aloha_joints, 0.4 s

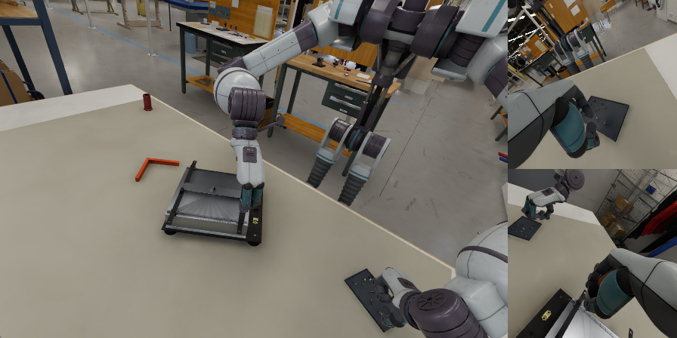R joints 52 37 -53 101 54 -67 3, 672 -85 185, -4 -4 -100, 70 71 -6, 20, tips 22 35 153, 34 74 155, 9 76 154. L joints 74 42 -95 65 113 -91 -135, 601 329 54, -5 -2 -100, 89 44 -6, 2, tips 24 -42 133, 27 -75 135, 9 -54 93. Torso joints 565. Base. Camera 1074 167 652, -68 -42 -60, -61 78 15
[1.297, 0.736, -1.653, 1.141, 1.965, -1.597, -2.348, 0.02, 0.024, -0.042, 0.133, 0.027, -0.075, 0.135, 0.009, -0.054, 0.093, 0.912, 0.653, -0.918, 1.762, 0.951, -1.173, 0.054, 0.17, 0.022, 0.035, 0.153, 0.034, 0.074, 0.155, 0.009, 0.076, 0.154, 0.565, 0.000, 0.000, 0.000]

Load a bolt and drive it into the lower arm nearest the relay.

[1.299, 0.736, -1.653, 1.141, 1.965, -1.597, -2.348, 0.02, 0.024, -0.042, 0.133, 0.026, -0.075, 0.135, 0.009, -0.054, 0.093, 0.909, 0.652, -0.919, 1.757, 0.951, -1.168, 0.051, 0.04, 0.026, 0.059, 0.145, 0.031, 0.059, 0.149, 0.009, 0.069, 0.151, 0.565, 0.000, 0.000, 0.000]
